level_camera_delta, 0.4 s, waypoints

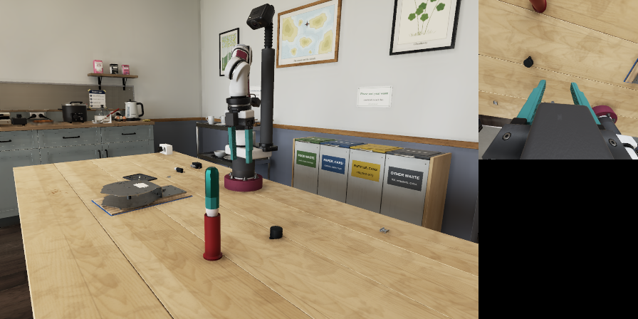R 7 163 871, 5 100 8, -72 -2 69, 51. Camera 377, 0 19 98, 100 -1 0

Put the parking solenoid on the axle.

R582608437501492496500
